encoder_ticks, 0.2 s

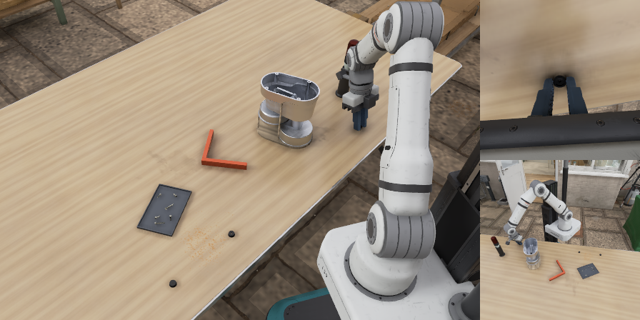R joints 107 38 101 -11 54 -30, -127 -469 776, -10 24 -97, -94 -35 1, 17. Torso joints 380. Base. Camera 508 372 1679, -19 -65 -74, -96 27 1
3271,2475,3198,1919,2660,1706,17,380,0,0,2048

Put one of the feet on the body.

3271,2474,3197,1920,2662,1705,14,380,0,0,2048
